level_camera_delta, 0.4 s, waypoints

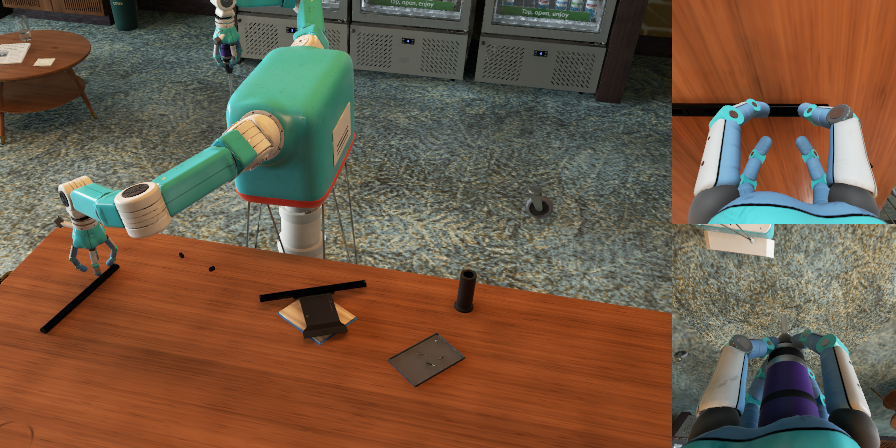R -346 894 2154, 1 100 -1, -60 1 80, 22, tips 0 -15 122, 18 0 122, 0 21 122, -18 0 122. L -596 1100 1353, 1 100 0, -36 1 93, 46, tips 0 29 123, 30 0 124, 0 -30 123, -29 0 123. Base. Camera 1156, 0 58 81, 100 -1 0

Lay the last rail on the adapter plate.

R500499500500500500485t500522487i462503466m501459462r537503469 L501545500501499500501i499500500m500500500r500500500 B500500500
